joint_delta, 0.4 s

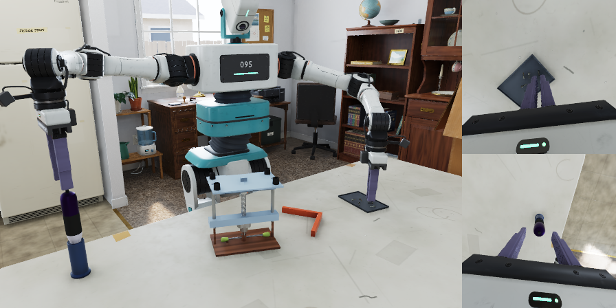R joints 114 73 -115 56 -83 92 63, 432 -646 255, 0 0 -100, -99 -15 0, 66. L joints 71 43 -90 80 -102 75 90, 516 279 42, 0 0 -100, 80 -61 0, 8. Torso joints 398. Base. Camera 1287 -646 542, -85 43 -29, 46 89 -2

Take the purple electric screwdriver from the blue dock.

R465516498530507459515500 L500500500500500500500501 B500500500
